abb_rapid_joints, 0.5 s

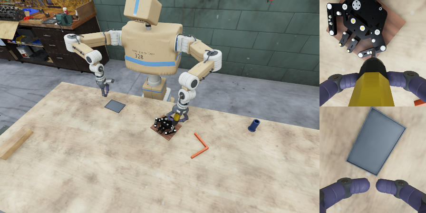R joints 107 38 -108 119 -77 6 154, 346 -259 131, 0 -1 -100, 97 26 0, 7, tips 0 -12 130, 0 12 131. L joints 103 39 -106 78 -73 18 56, 474 299 146, 5 -22 -97, -25 94 -22, 28, tips 0 23 129, 0 -22 130. Torso joints 471. Base. Camera 1049 409 916, -64 -23 -73, -29 96 -5
T_ROB_R: MoveAbsJ [106.6,38.2,-107.7,118.5,-77.4,6.2,154.0], vmax, fine, tool0;
T_ROB_R: g_MoveTo 6.7;
T_ROB_R: Set_thumb [0.0,-11.8,129.9];
T_ROB_R: Set_index [0.0,11.5,130.5];
T_ROB_L: MoveAbsJ [103.0,39.5,-106.0,78.2,-72.6,18.0,55.8], vmax, fine, tool0;
T_ROB_L: g_MoveTo 28.0;
T_ROB_L: Set_thumb [0.0,23.0,129.4];
T_ROB_L: Set_index [0.0,-21.6,129.8];
Set_torso [470.7];
Set_base [0.0,0.0,0.0];

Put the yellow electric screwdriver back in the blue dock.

T_ROB_R: MoveAbsJ [106.5,38.2,-107.8,118.4,-77.4,6.1,153.9], vmax, fine, tool0;
T_ROB_R: g_MoveTo 6.5;
T_ROB_R: Set_thumb [0.0,-11.8,129.8];
T_ROB_R: Set_index [0.0,10.9,130.7];
T_ROB_L: MoveAbsJ [99.8,49.8,-103.4,80.2,-66.5,22.3,49.4], vmax, fine, tool0;
T_ROB_L: g_MoveTo 12.9;
T_ROB_L: Set_thumb [0.0,7.2,120.4];
T_ROB_L: Set_index [0.0,1.7,116.4];
Set_base [0.0,-0.2,0.0];
